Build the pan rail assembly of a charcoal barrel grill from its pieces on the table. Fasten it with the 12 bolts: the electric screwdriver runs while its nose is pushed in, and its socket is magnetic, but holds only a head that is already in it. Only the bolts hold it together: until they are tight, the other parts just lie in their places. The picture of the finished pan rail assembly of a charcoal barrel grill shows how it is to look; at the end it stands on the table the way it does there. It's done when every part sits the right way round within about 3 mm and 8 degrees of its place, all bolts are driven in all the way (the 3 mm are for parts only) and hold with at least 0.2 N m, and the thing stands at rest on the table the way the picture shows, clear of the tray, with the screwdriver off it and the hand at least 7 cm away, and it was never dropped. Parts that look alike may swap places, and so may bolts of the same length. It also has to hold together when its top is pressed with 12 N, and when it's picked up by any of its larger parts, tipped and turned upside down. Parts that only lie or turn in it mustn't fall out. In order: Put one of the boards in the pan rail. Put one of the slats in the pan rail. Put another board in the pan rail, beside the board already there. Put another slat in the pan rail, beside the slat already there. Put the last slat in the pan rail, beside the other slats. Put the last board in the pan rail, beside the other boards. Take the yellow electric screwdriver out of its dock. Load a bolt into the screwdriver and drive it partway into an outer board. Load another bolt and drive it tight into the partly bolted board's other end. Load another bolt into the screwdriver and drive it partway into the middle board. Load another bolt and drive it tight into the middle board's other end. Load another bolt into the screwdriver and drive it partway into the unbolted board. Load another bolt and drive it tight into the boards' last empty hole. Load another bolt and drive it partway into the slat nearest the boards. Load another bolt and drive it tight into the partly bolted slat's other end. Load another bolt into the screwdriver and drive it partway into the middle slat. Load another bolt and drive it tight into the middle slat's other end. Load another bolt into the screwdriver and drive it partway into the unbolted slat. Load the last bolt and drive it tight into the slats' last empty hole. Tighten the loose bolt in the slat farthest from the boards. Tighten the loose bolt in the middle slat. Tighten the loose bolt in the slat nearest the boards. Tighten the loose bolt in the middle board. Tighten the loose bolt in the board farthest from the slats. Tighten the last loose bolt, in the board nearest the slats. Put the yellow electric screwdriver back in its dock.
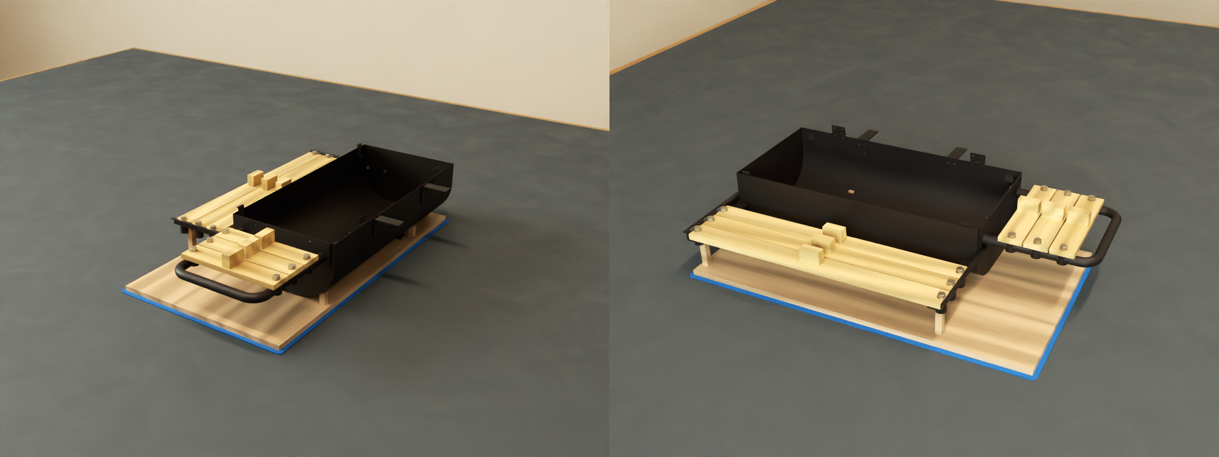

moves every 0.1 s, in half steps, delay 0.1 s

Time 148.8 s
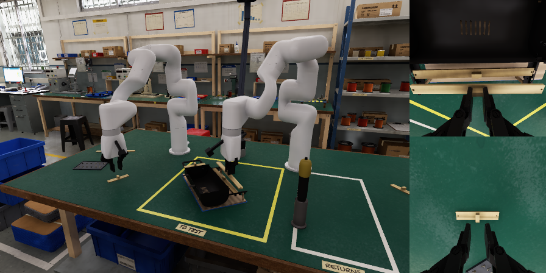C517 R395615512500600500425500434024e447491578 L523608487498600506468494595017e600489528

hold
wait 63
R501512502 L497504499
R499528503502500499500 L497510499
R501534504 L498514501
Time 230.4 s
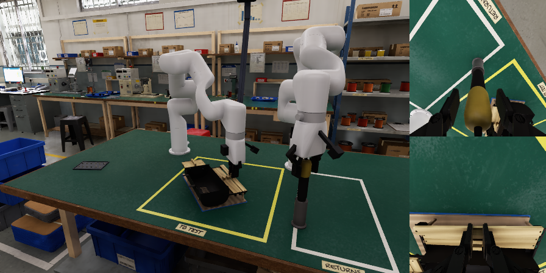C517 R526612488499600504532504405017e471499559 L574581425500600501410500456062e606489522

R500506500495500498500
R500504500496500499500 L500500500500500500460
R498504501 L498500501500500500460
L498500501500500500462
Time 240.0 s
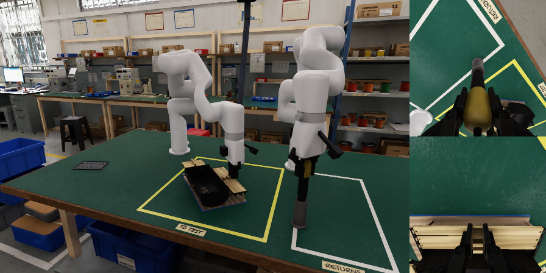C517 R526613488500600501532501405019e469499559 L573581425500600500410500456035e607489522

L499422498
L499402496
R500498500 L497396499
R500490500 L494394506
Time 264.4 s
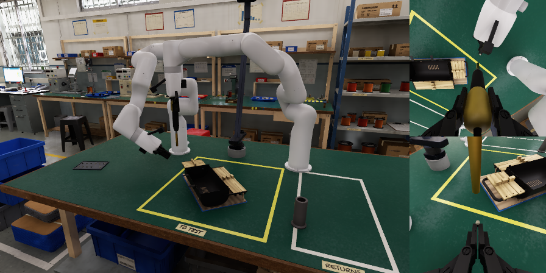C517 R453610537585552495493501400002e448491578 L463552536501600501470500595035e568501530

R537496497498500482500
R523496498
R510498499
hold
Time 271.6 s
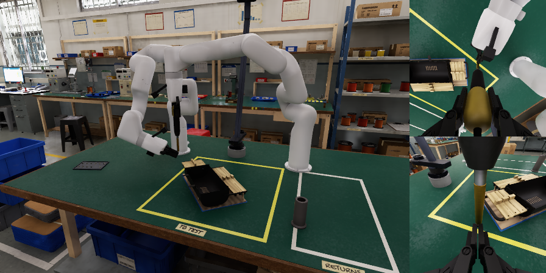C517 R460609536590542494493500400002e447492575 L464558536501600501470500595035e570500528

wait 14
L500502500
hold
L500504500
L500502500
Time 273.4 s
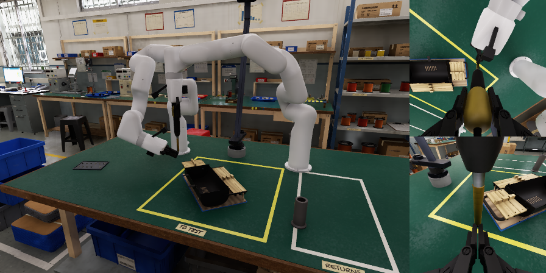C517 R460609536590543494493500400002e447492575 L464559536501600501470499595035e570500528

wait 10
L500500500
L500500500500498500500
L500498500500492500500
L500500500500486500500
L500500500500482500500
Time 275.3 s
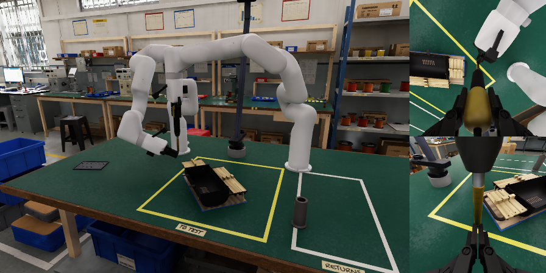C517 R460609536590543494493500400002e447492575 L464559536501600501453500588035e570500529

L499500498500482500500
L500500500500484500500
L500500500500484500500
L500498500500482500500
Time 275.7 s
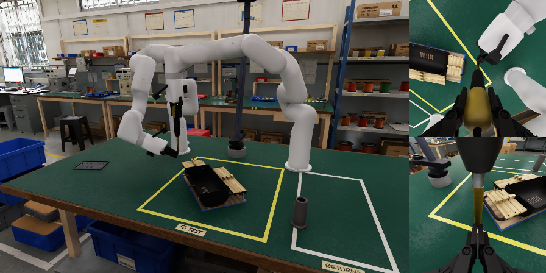C517 R460609536590543494493500400002e447492575 L464559536501600501444499583035e570500529

L500500500498482501500
L500500500500482500500
L500498500500484500500
R498502501502500499500 L500496500500484500500
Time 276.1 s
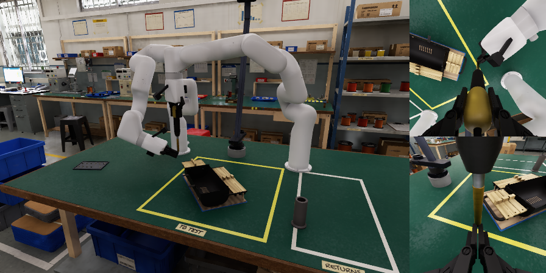C517 R460609536590543494493500400002e447492575 L464559536501600501434500575035e570500529

L500496500500482500500
L500496500500482500500
R500500500 L502496499500486500500
L502496499498492501500
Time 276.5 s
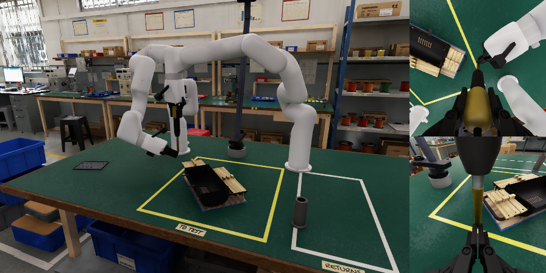C517 R460609536591542494493501400002e447492575 L464559535500600501425499566035e570500529

hold
L500496500
hold
Le495506474
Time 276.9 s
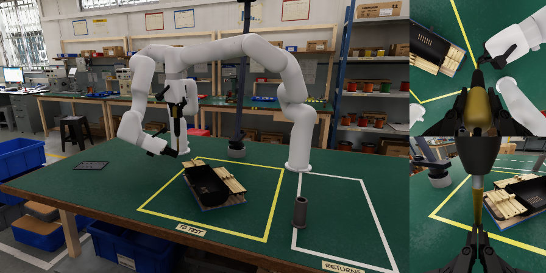C517 R460609536591542494493501400002e447492575 L464559536500600501424499565035e571500529

hold
hold
hold
hold
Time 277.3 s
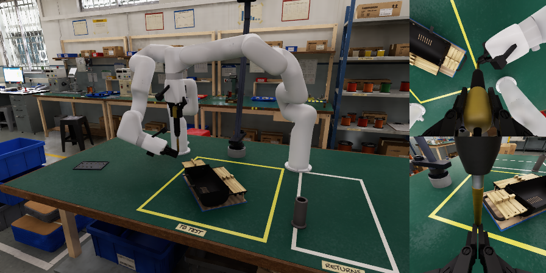C517 R460609536591542494493501400002e447492575 L464559536500600501424499565035e570500526

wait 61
R500502500500500500514
R500502500500500500506
hold
hold
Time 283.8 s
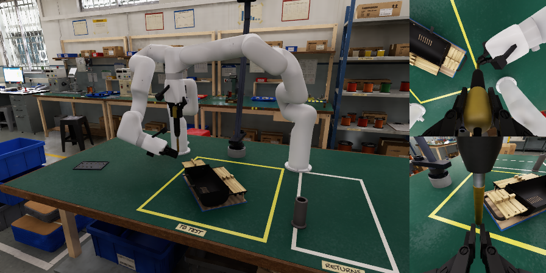C517 R460609536591542494493501400012e447492574 L464559535500600500424500565035e570500526

R500498500
R492496501 L500494500
R480496503 L502482499
R456494501 L514470493500498500500
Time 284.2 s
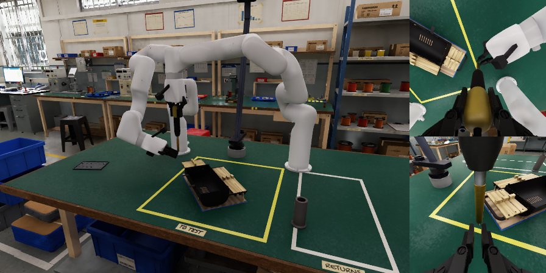C517 R458609536591542494493501400012e447492574 L464558535500600500424500565035e570500526

R437492501500500500497 L533466484500494500500
R413490495499500503500 L556466467500482500500
R402490493500500506500 L579472459502468499500
R401494484500500519500 L591482451499456498500
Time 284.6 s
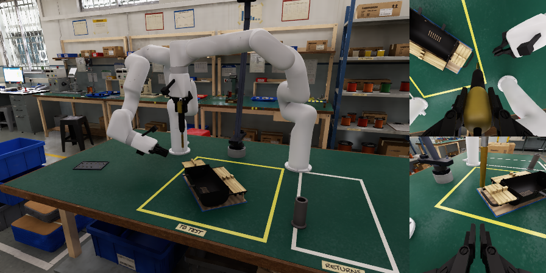C517 R440607535589545494493500400008e443494570 L477551529500600501415499552035e581494527

R405500479503500533500 L594494447499450498500
R415502471504502545500 L594514447499448498500
R422504471506506553500 L588526449500450500500
R426504471506516553500 L580536457501456497500
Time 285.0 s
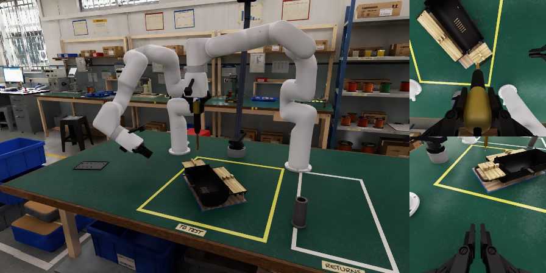C517 R422607530571570494490501401008e444492576 L495555519500600501402500519035e599488534

R429504472508526552500 L570534458499462498500
R430504476509536550500 L557530465499474498500
R436504476512540547500 L543524476500488500500
R434502481514544546500 L528520484
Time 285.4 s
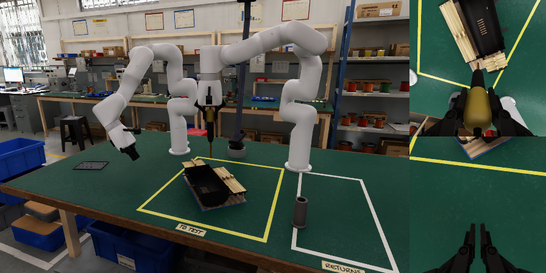C517 R408608525541590486465501406008e448489587 L506561512500600501400500504035e608488539

R438500486518546545500 L514516491
R439502496522546543500 L504508499
R442502499526546542500
R443504506527544539500 L498500501
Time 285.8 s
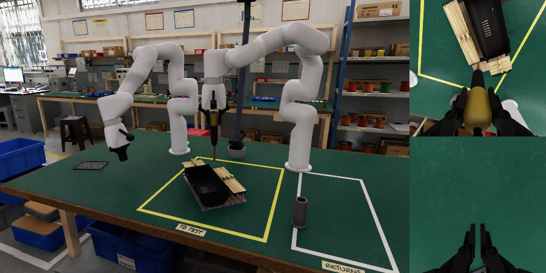C517 R397608525514599491440501420008e450488592 L507563512501600501400501504035e609487539

R445506513530544536500 L498498501
R447510523532546531500
R444510533534550528500
R439514549530558519500
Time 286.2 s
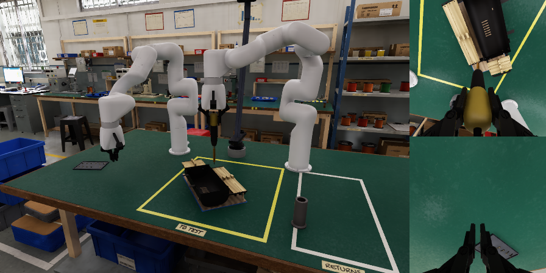C517 R385609529492599512417501444008e449489585 L507563512501600501400501504035e609487539

R432514565521566512500
R426514579512574504500
R425516582505576502500
R428514579502568499500
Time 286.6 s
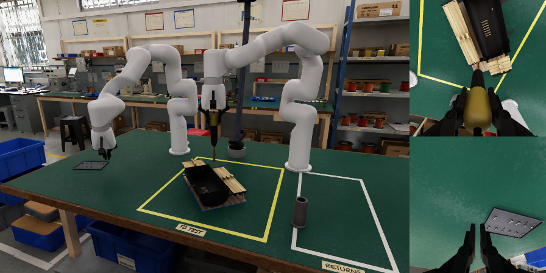C517 R369613546499597526400500497008e444492576 L507563512500600501400500504035e609487539

R436512572500552500500
R447512555500532500500
R462514541500516500500
R478516521
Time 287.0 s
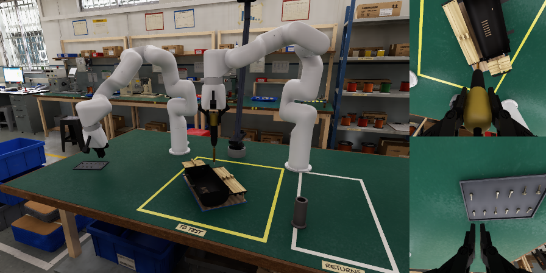C517 R360615555505596526401501517008e438495571 L507563512500600501400500504035e609487539

R490516512
R498512501
hold
hold
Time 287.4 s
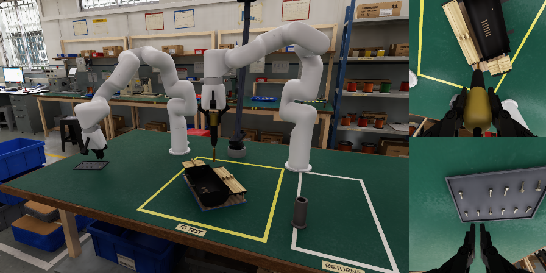C517 R358617557505597526402500518008e436496570 L507563512501600501400501504035e609487539

hold
hold
hold
hold
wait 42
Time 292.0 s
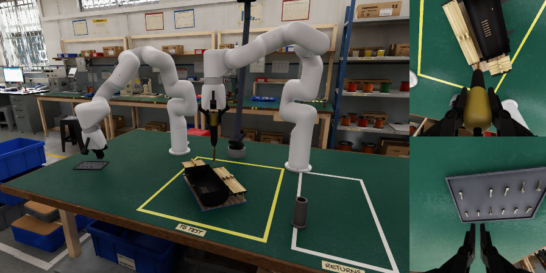C517 R358617557505597526402500517008e436496570 L507563512501600501400501504035e609487539

hold
hold
hold
hold
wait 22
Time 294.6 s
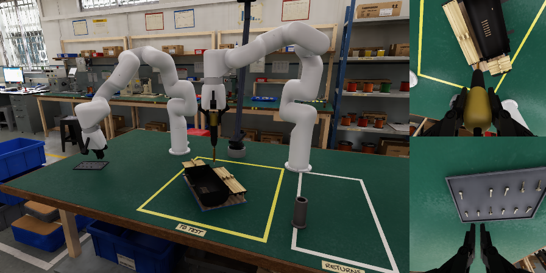C517 R358617557505597526402500517008e436496570 L507563512501600501400501504035e609487539

hold
hold
hold
hold
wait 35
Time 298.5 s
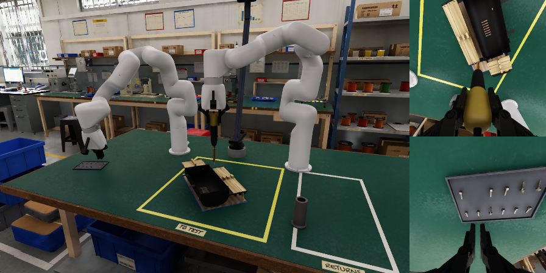C517 R358617557505597526402500517008e436496570 L507563512501600501400501504035e609487539

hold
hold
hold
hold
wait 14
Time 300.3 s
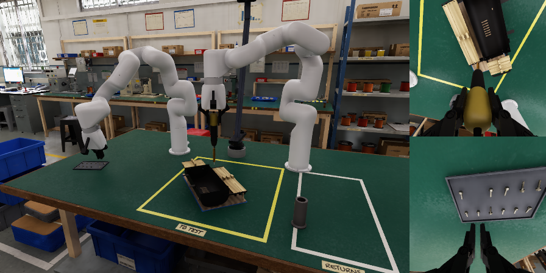C517 R358617557505597526402500517008e436496570 L507563512501600501400501504035e609487539

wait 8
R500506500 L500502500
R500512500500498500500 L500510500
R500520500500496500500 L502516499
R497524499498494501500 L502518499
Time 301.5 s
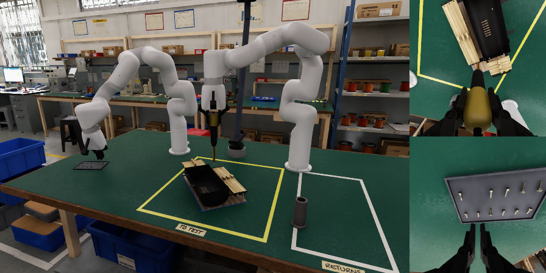C517 R358619557504597526401500516008e436497569 L507565512501600501400501504035e609487539

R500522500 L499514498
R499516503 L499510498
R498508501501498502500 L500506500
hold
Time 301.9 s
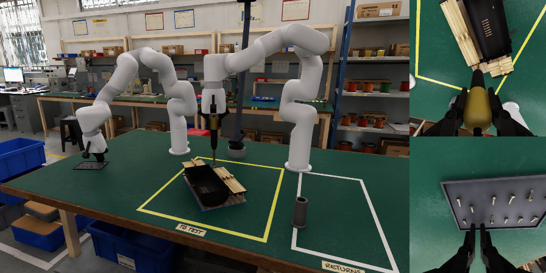C517 R358623557504597526401500514008e434498567 L507568511501600501400501504035e608487539

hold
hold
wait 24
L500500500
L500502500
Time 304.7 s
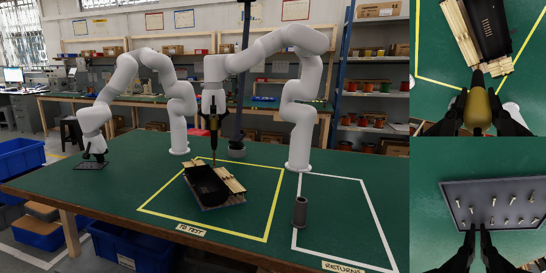C517 R358623557503597526401500513008e434498567 L507568511501600501400500504035e608487539

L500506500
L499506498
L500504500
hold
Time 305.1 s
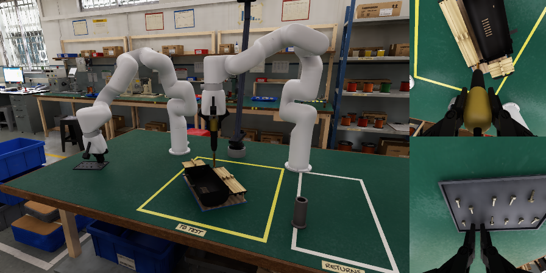C517 R358623557503597526401500513008e434498567 L507569511501600501400501504035e608488538

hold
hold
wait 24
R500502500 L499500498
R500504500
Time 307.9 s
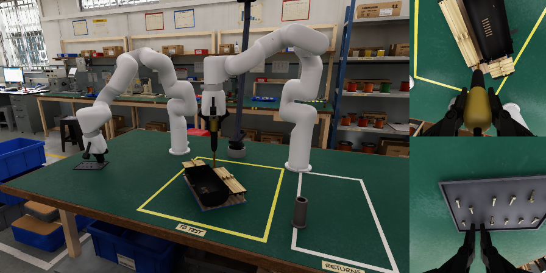C517 R358623557503597526401500514008e434498567 L507569511500600501400500504035e608488538

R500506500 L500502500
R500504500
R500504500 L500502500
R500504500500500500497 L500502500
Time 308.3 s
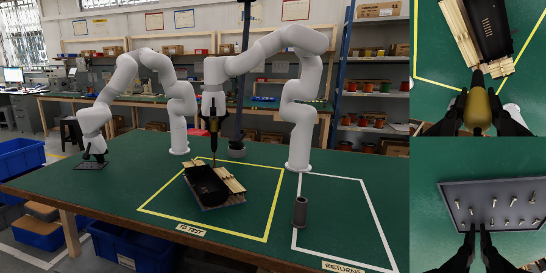C517 R358624557503597526401500514008e434498567 L507570511501600501400501504035e608488538

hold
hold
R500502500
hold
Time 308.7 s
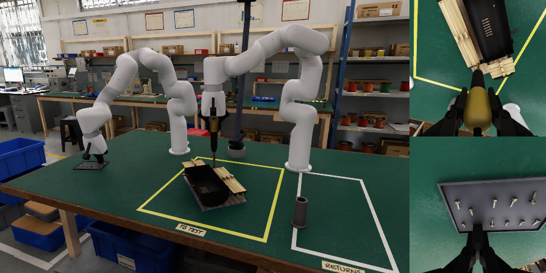C517 R358624557503597526401500513000e434499567 L507570511501600501400501504035e608488538

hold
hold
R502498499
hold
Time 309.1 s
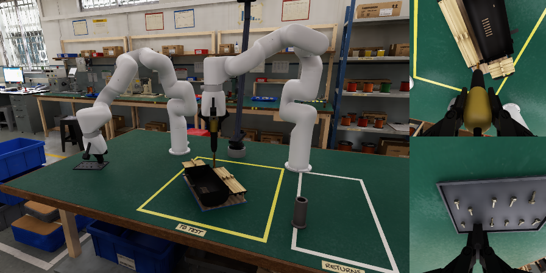C517 R358624557503597526401500514000e434499567 L507570511501600501400501504035e608488538

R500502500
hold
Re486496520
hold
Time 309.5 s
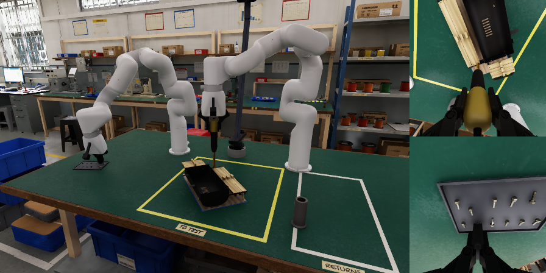C517 R358624557503597526401500513000e433498568 L507570511501600501400501504035e608488538

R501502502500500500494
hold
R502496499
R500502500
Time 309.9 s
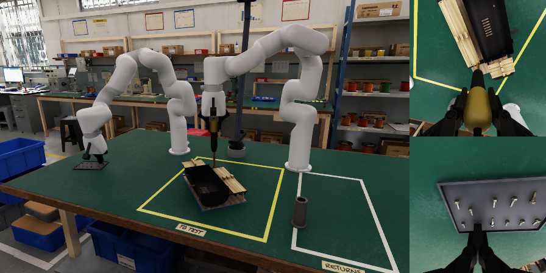C517 R358624557503597526401500514000e433498569 L507570511501600501400500504035e608488538

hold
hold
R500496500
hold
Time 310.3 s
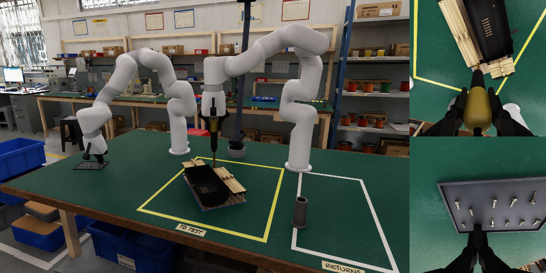C517 R358624557503597526401500513000e433498569 L507570511501600501400501504035e608488538

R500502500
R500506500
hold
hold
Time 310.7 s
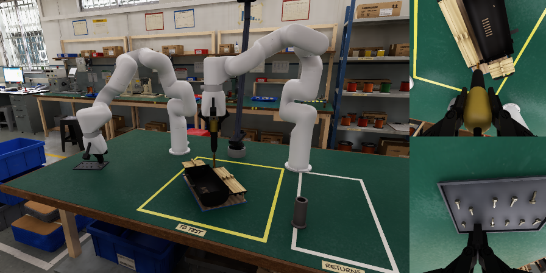C517 R358624557503597526401500513000e432498569 L507570511501600501400501504035e608488538

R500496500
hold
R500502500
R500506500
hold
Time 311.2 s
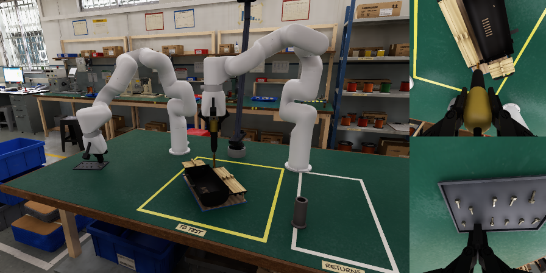C517 R358624557503597526401500513000e432498569 L507570511501600501400501504035e608488538

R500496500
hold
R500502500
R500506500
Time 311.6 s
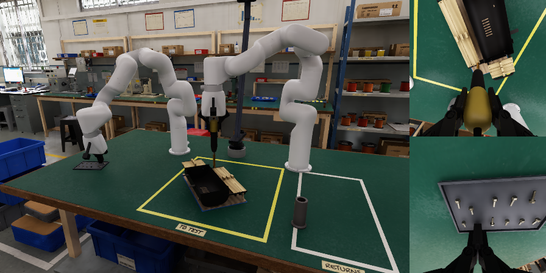C517 R358624557503597526401500513000e433498569 L507570511501600501400500504035e608488538

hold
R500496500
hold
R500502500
